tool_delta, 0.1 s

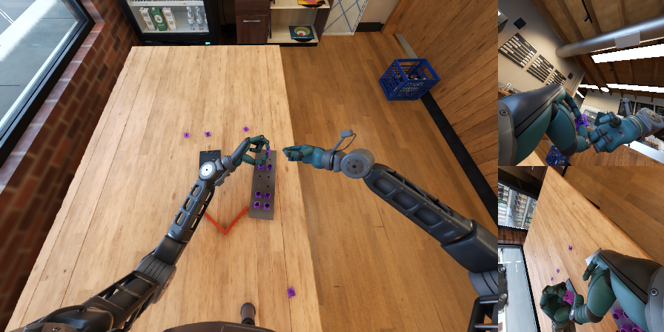R 113 507 290, -100 8 4, 9 77 64, 19, tips 17 23 106, 17 71 107, 6 43 74, -10 40 66. L 72 511 294, 99 9 -5, -10 64 -76, 9, tips 18 -30 107, 18 -62 108, 6 -45 63, -10 -43 56. Base. Head 7 65. Camera 686, 0 91 42, 100 0 0

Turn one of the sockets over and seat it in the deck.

R500500521500501500499t500500500i500500500m500500500r500500500 L503497510511512499491t499498499i501505498m500500500r500501500 B500500500
